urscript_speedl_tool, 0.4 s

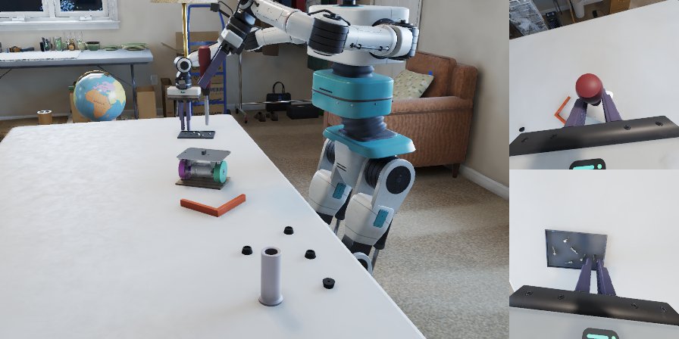R -287 542 1990, 0 100 -1, -100 0 7, 12. L -151 255 1438, -56 82 -7, -14 0 99, 30. Base. Camera 572, 0 34 94, 100 0 0

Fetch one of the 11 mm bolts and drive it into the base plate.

speedl(in_tool([0.000, 0.000, 0.005, 0.00, 0.00, -0.04]), a=5) # right
rq_move(230) # right
speedl(in_tool([0.000, 0.000, 0.000, 0.00, 0.00, 0.00]), a=5) # left
rq_move(214) # left
set_base([0.000, 0.000, 0.000])
